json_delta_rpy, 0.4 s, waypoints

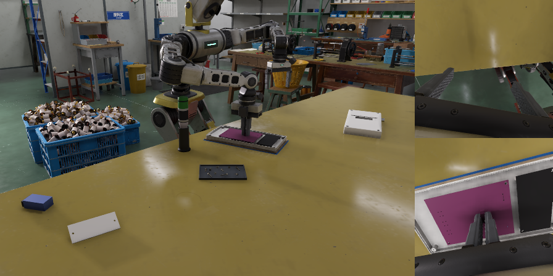R 419 -236 35, 0 0 -100, 100 7 0, 7. L 364 226 132, 0 0 -100, -57 -82 0, 110. Base. Camera 955 -1370 490, -50 79 -36, 85 53 0

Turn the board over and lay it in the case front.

{"right": {"position": {"x": -0.1, "y": 0.0, "z": -2.9}, "rotation": {"roll": -0.1, "pitch": 0.0, "yaw": 0.0}, "grip": 0.20}, "left": {"position": {"x": 0.1, "y": 0.0, "z": -0.1}}}
